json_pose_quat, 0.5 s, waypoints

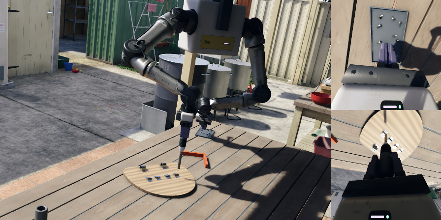R 476 -329 227, 1 0 -100, 87 -49 1, 31. L -20 78 53, -31 34 -89, 73 69 0, 2. Base. Camera 1803 -1072 801, -86 41 -30, 39 91 13
{"right": {"position": [0.476, -0.329, 0.227], "rotation": [0.003, 0.862, 0.507, 0.001], "gripper": 0.031}, "left": {"position": [-0.020, 0.078, 0.053], "rotation": [0.217, -0.384, -0.893, -0.095], "gripper": 0.002}, "base": [0.000, 0.000, 0.000]}

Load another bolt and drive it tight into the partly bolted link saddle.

{"right": {"position": [0.478, -0.328, 0.204], "gripper": 0.000}, "left": {"gripper": 0.003}}
